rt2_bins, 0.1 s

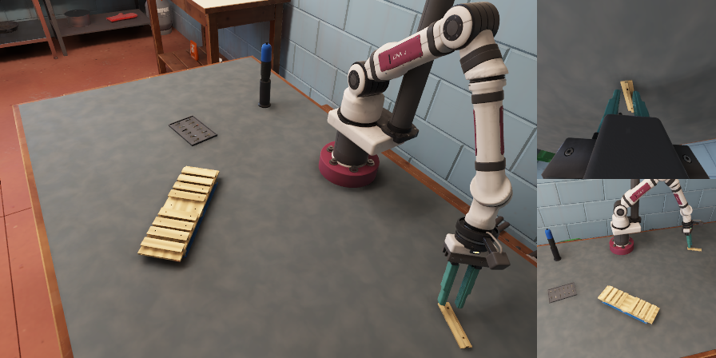R 124 450 35, 20 23 -95, -76 65 0, 22. Camera 667 580 685, -42 -63 -66, -85 53 4

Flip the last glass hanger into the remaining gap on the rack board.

0 128 128 127 128 128 128 184
